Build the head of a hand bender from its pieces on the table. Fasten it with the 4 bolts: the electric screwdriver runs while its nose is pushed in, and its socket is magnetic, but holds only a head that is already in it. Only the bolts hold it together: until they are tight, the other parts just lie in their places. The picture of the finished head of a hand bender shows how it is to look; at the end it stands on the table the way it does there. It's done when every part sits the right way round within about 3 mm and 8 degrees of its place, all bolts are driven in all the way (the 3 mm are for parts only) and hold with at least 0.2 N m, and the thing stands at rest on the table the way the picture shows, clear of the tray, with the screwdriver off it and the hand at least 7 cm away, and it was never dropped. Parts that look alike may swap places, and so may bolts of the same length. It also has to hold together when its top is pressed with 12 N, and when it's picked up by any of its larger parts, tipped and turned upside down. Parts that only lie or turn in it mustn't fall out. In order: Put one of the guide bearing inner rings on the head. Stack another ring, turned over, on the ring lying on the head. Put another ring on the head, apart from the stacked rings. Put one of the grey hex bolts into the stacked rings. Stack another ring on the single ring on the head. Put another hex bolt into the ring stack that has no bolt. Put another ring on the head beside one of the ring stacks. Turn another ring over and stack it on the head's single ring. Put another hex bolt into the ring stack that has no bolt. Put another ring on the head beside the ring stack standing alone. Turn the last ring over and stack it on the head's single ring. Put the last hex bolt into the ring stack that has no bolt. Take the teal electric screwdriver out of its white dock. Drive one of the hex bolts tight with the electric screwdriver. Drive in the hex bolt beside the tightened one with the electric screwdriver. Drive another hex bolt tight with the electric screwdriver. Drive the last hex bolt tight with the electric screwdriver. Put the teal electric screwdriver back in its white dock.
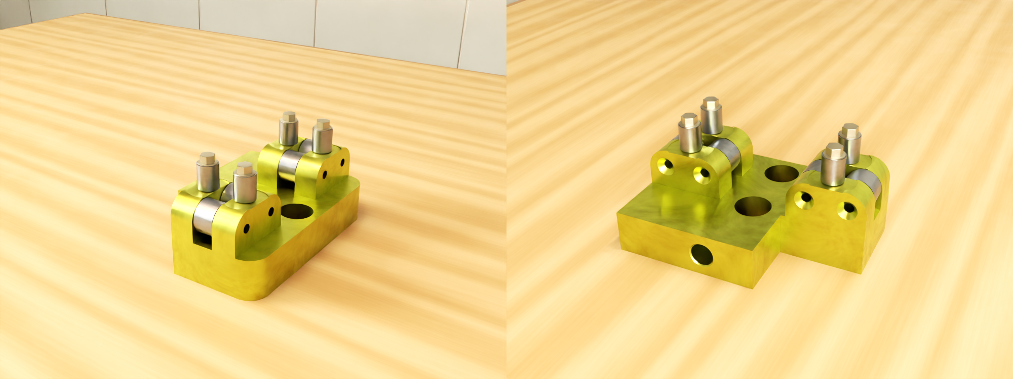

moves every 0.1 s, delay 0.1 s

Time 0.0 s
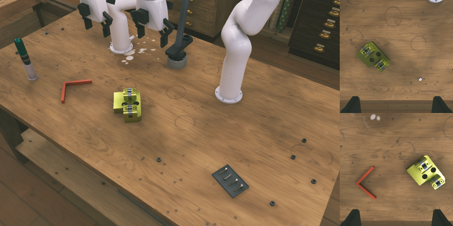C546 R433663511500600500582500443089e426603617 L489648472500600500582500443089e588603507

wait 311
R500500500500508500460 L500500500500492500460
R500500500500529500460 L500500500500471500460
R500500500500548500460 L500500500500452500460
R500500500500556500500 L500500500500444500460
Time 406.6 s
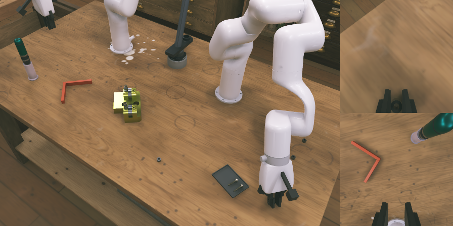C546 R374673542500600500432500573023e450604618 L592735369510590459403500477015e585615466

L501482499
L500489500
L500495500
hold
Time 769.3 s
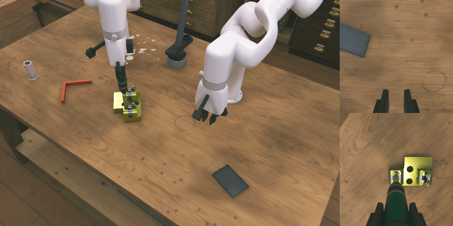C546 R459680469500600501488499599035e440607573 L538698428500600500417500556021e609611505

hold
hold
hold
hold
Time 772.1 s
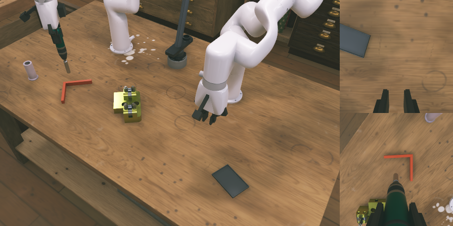C546 R392665506500600502488498599035e435601603 L538698428500600500417500556021e609611505

R452499527
R453498525
R452498525
R452497525
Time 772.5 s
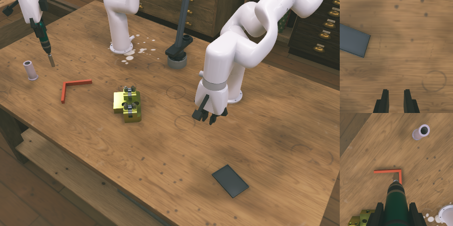C546 R373665517501600502488498599035e434601603 L538698428500600500417500556021e609611505

R453497525
R451499527
R453499527
R458499523
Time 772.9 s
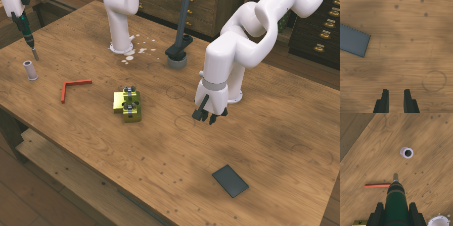C546 R352665527501600502488498599035e430601599 L538698428500600500417500556021e609611505

R467507517
R476517512
R489518506
R496512502
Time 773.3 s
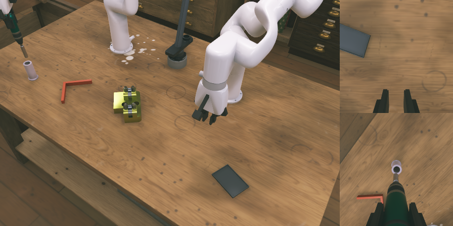C546 R337669535501600502488498599035e425602593 L538698428500600499417500556021e609611505

R500506500
R500501499
hold
hold
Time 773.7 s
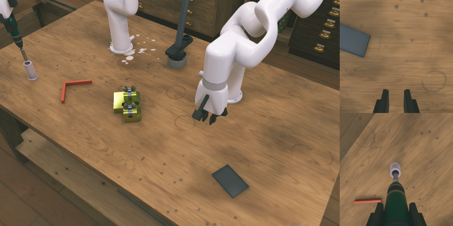C546 R336672536500600502488498599035e425603593 L538698428500600500417500556021e609611505

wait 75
R500500500
R500505500
R500513500
R500524500
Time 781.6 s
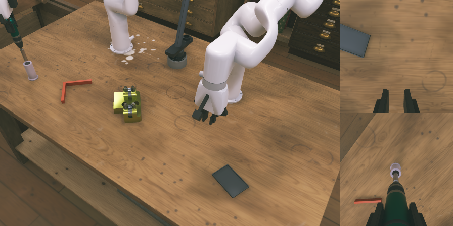C546 R336673535500600502488498599035e425603593 L538698428500600500417500556021e609611505

R500531500
R500534501
R500532501
R500528501
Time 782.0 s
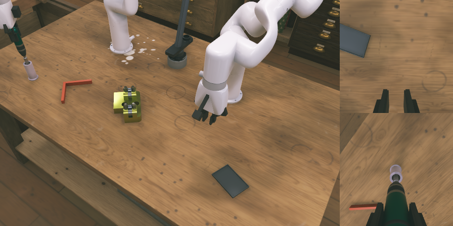C546 R336685535501600502488498599035e424603591 L538698428500600500417500556021e609611505

R500521501
R500513500
R500508500
R500506499
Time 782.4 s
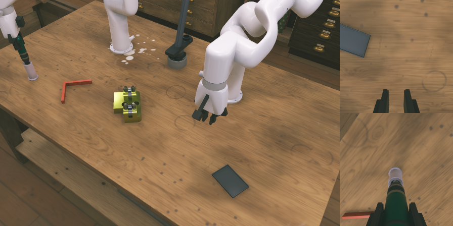C546 R336695536501600502488498599035e422604589 L538698428500600500417500556021e609611505

R500505500
hold
hold
hold
hold
